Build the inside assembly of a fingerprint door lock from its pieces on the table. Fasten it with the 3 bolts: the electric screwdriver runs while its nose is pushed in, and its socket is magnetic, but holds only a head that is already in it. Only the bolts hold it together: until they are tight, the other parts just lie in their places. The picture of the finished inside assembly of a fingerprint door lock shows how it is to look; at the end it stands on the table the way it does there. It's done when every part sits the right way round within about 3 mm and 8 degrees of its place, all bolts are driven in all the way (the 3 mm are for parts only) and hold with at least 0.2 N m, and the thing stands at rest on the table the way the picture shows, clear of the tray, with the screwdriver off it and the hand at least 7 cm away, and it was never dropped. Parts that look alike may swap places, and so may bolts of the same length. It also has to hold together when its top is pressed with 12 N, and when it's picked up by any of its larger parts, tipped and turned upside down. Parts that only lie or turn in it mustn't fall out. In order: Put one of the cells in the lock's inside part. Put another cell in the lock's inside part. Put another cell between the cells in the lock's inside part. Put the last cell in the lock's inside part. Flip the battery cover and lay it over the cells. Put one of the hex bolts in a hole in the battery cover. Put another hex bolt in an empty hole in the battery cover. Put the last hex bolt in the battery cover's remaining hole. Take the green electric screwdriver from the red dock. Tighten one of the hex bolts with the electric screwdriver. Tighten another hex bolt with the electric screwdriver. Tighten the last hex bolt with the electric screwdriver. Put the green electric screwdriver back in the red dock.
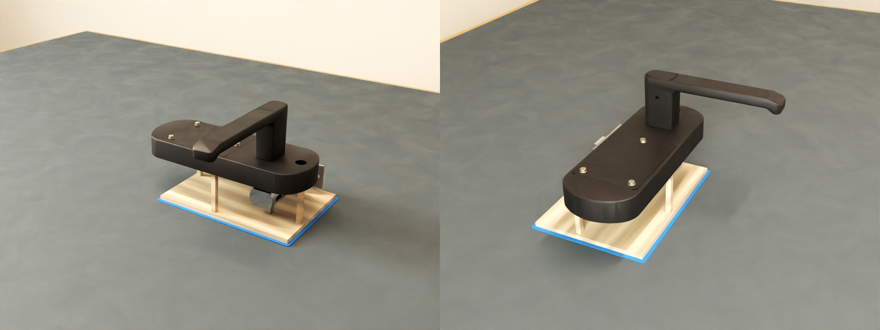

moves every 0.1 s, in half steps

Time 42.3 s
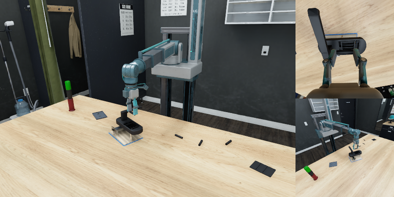C521 R476619507500600500560500420049e485559530

R515576481
R508560489
R503542493
R502526498
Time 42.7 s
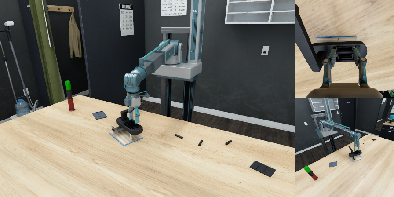C521 R478629505500600499560500420049e487569528

hold
hold
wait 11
R500504500
R498508500
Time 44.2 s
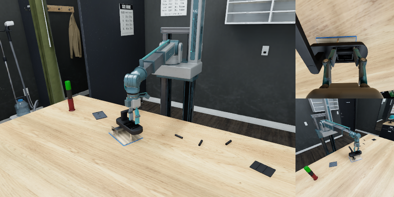C521 R478630505500600499560499420049e487570528

R498514500
R498518500
R500516500502500500500
R500512500
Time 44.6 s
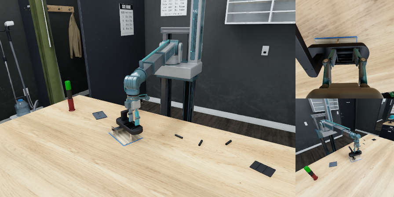C521 R478633505500600499561500420049e487572528

R500508498
hold
R502504498
hold
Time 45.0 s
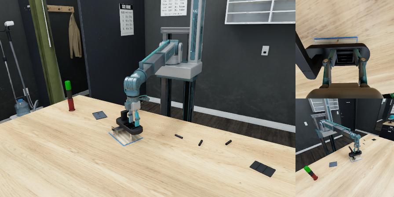C521 R478634505500600500560500420049e487573527

hold
hold
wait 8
R500500500500500500514
R500500500500500500505
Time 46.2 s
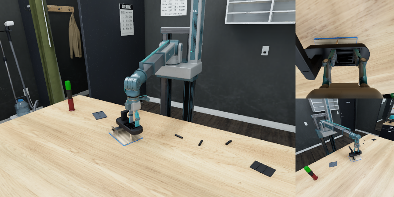C521 R478634505500600500561500420049e487574527

hold
hold
hold
hold
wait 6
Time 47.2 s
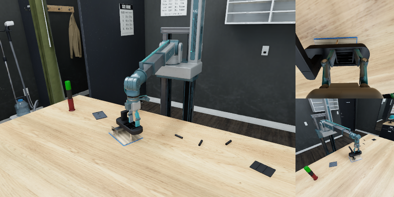C521 R478634505500600500561500420054e487574527

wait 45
R500496500
R500492500
R502482500
R506474499
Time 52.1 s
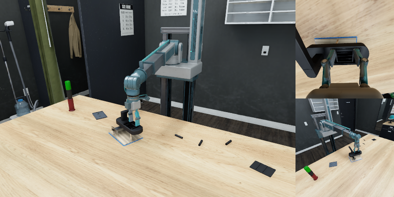C521 R478632505500600500561500420054e487572527

R528468498500498500500
R556468495500496500506
R590478492500494500500
R614494488500492500500
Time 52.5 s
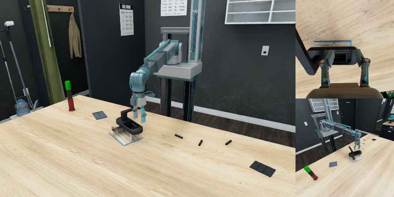C521 R488628504500600500562500422060e493568527

R630512488500492500500
R636524487500490500500
R634532487500492500500
R629536486500490500500
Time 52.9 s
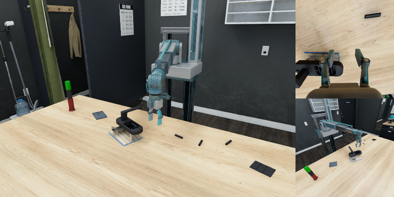C521 R510631502499600500566501425060e513570526

R626538488500492498500
R624540489500492498500
R612540491500492498500
R598542493
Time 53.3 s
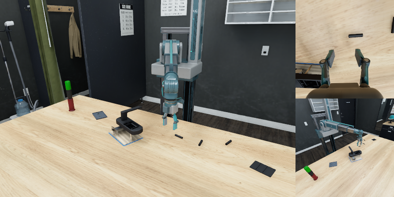C521 R530638500499600500570500428060e530576524

R578540494500494500500
R560536495
R540528496500496498500
R524522496
